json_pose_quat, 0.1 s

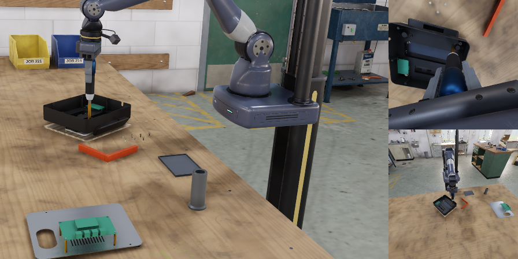R 632 -40 207, 2 -1 -100, 42 91 0, 35. Base. Camera 1029 1664 664, -39 -86 -33, -92 39 8
{"arm": {"position": [0.632, -0.040, 0.207], "rotation": [0.010, 0.216, 0.976, -0.003], "gripper": 0.035}, "base": [0.000, 0.000, 0.000]}

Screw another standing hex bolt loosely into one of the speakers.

{"arm": {"position": [0.632, -0.039, 0.205], "gripper": 0.000}}
